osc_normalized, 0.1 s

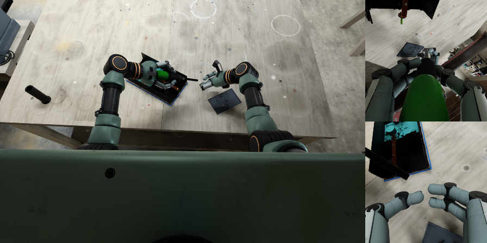R 599 -95 96, 32 60 -73, 77 -62 -17, 6, tips 0 -12 129, 12 11 131, -12 11 131. L 557 50 197, 26 -77 -58, 80 -17 58, 20, tips 0 21 145, 12 -16 146, -12 -17 146. Base. Camera 111 0 830, 36 0 -93, 1 -100 0

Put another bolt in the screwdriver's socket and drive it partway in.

[0.000, 0.000, 0.000, 0.000, 0.000, 0.000, 0.86, 0.000, 0.000, 0.000, 0.000, 0.000, 0.000, 0.000, 0.000, 0.000, 0.028, 0.094, 0.071, 0.102, 0.016, -0.023, 0.91, 0.000, 0.000, 0.000, 0.000, 0.000, 0.000, 0.000, 0.000, 0.000, 0.000, 0.000, 0.000]
